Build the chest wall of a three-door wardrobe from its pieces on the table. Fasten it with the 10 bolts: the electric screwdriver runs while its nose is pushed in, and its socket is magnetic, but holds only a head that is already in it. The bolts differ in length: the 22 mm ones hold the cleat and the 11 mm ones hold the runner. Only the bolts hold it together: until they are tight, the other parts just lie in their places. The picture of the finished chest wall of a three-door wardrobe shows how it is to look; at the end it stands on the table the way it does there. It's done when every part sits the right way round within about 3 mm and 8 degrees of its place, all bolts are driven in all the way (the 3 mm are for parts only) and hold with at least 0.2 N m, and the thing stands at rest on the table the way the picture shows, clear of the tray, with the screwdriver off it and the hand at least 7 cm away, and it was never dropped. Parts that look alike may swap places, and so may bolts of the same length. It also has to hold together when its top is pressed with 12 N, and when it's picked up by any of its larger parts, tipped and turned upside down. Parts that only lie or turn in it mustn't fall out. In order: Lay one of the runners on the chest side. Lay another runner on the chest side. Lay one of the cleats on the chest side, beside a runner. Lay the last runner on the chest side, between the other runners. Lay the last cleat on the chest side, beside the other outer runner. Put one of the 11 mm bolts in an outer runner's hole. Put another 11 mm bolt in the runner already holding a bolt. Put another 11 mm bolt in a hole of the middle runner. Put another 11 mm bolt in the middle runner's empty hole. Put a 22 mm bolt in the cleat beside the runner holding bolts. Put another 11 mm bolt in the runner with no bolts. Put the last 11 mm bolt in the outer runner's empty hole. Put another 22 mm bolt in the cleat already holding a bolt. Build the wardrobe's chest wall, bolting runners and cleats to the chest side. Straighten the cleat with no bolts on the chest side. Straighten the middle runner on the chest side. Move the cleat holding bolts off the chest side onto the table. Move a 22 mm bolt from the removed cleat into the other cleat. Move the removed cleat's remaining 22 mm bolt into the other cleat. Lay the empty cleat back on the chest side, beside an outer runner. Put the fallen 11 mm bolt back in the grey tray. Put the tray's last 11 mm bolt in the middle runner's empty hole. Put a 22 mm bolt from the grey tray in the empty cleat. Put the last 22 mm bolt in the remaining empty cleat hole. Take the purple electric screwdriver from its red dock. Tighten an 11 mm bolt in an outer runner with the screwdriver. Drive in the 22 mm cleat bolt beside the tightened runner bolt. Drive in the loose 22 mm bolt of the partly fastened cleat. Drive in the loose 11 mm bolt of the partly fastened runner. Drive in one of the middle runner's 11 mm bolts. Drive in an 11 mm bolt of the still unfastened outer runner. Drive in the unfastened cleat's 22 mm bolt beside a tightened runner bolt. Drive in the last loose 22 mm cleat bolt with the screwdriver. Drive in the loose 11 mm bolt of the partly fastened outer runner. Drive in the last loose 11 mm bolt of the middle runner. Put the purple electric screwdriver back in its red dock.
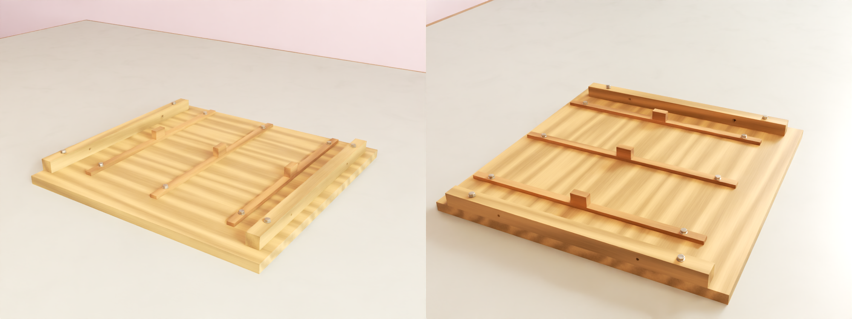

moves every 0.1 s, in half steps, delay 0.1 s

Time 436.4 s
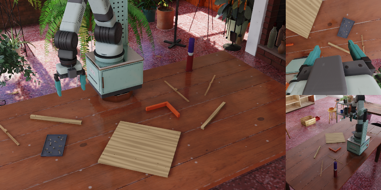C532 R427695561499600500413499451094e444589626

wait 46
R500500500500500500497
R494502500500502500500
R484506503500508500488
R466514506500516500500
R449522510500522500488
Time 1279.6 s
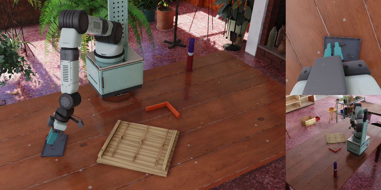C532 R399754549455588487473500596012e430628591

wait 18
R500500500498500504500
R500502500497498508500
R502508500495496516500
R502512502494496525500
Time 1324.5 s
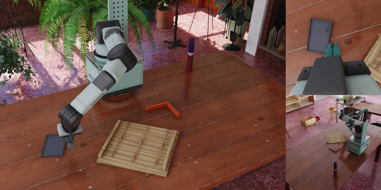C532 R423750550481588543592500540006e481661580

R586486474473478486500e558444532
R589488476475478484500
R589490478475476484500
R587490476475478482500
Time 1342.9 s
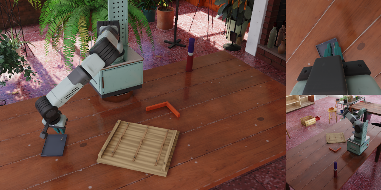C532 R408753568507588546599500484012e461656577

hold
R500500500502500500500
hold
R500500500500500500500
hold
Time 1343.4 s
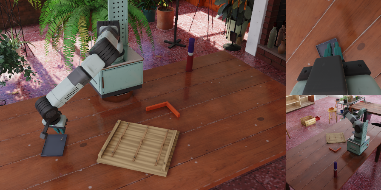C532 R408753568507588547599501484012e461656577

hold
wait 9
R500502498504500500500
R500506498510500497500
R498510498518500497500
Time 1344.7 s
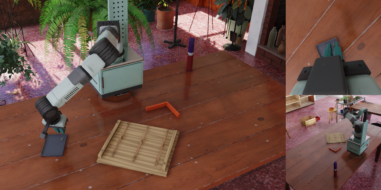C532 R409753568507588547599500484012e461656577

R498514496526500496500
R498514494532500494500
R498516496536500493500
R498516500536500493500
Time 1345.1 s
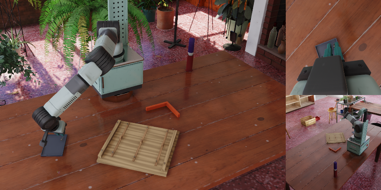C532 R408755567510578562599500484012e455667576

R500514500530500496500
R500514502520500497500
R500512504512500497500
hold
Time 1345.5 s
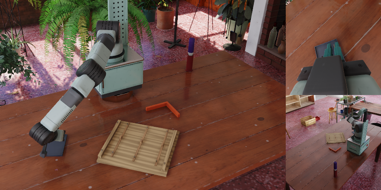C532 R408758567512563577599501484012e445682578

R500502502
hold
hold
hold
hold
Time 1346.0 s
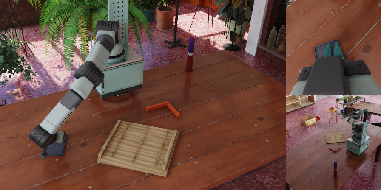C532 R408759567512561578599500484012e444684578

hold
hold
R502500500
R502500498
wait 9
R500502500
R500504500
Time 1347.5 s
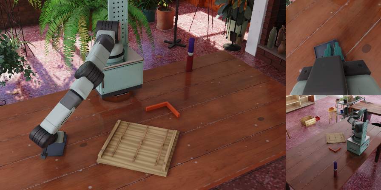C532 R408759567512561578599500484012e444684578

hold
hold
hold
R500502500
hold
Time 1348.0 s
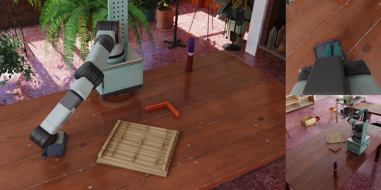C532 R408760567512561578599500484012e444685578

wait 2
R500502500
hold
R500502500
hold
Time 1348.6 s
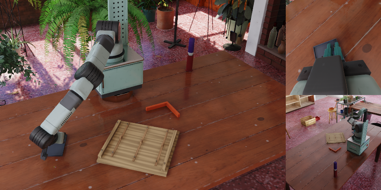C532 R408760567512561578599500484012e444685578

R500502500
hold
R500502500
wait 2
R500502500
hold
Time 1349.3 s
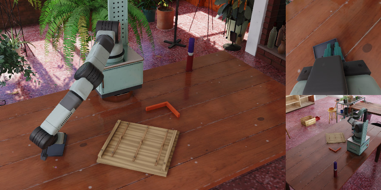C532 R408761567512561578599500484012e443685579

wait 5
Re484478499
Re484478499
Re484478499
hold
R500502500
hold
R500502500
R500502500
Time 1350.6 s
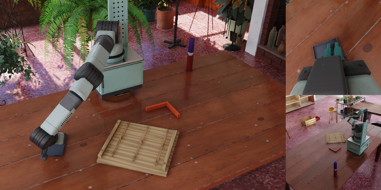C532 R408761567512561578599500484012e443686579

hold
hold
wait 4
Re498490498
hold
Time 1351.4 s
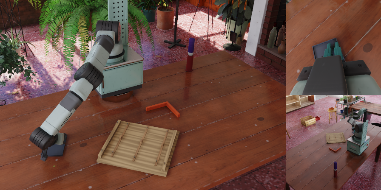C532 R408761567512561578599500484012e443686579

hold
hold
R500502500
hold
R500504500
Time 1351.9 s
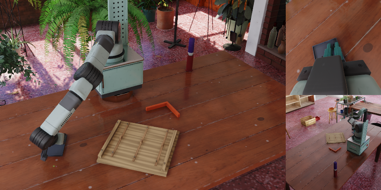C532 R408761567512561578599500484012e443686579

hold
hold
hold
R500504502498500502500
hold
